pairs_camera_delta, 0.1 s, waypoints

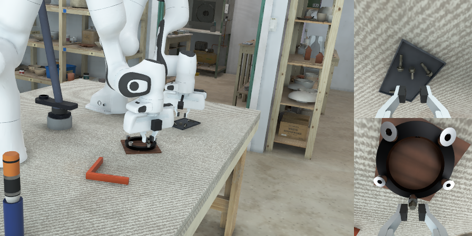R -103 74 1357, -9 96 28, 78 -11 62, 17. L 22 -18 1707, -9 95 29, -99 -13 10, 22. Camera 528, 9 -95 -29

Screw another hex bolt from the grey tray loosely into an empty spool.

R: position x=+0 y=+1 z=+0 rotation rx=+0.8 ry=-4.3 rz=-1.1 grip=-9 | L: position x=+0 y=-1 z=+0 rotation rx=-0.2 ry=-0.3 rz=-0.3
